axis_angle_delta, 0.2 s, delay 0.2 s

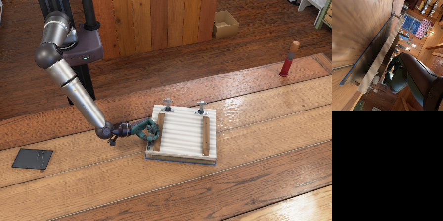R 629 321 81, 62 73 -30, -77 64 -5, 0, tips 17 38 106, 19 56 107, 7 44 68, -10 42 61, -22 41 54. Base. Camera 1366 108 1087, -64 21 -74, 30 95 1

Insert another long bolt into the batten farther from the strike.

position: 0.0 0.0 0.0; rotation: -0.91 -0.10 0.40 0.1; gripper: 0.4; thumb: 0.0 -0.5 0.1; index: -0.1 0.5 0.0; middle: 0.0 0.0 0.5; ring: 0.0 -0.1 0.5; little: 0.0 -0.1 0.5
base: 0.0 0.0 0.0
